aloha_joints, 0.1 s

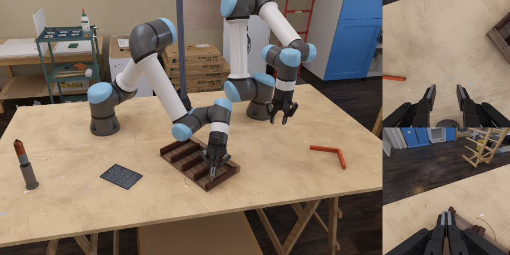R joints 43 39 104 168 135 -123, 569 13 832, 70 -31 -64, -41 -91 0, 2. L joints -8 -15 127 112 89 -23, 430 331 949, 0 0 -100, -26 -97 0, 40. Camera 1469 -268 1615, -83 18 -53, 20 98 1
[-0.133, -0.258, 2.209, 1.955, 1.555, -0.394, 0.47, 0.759, 0.676, 1.812, 2.926, 2.356, -2.145, 0.02]

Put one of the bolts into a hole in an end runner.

[-0.133, -0.258, 2.210, 1.957, 1.556, -0.394, 0.47, 0.759, 0.680, 1.813, 2.929, 2.356, -2.145, 0.00]
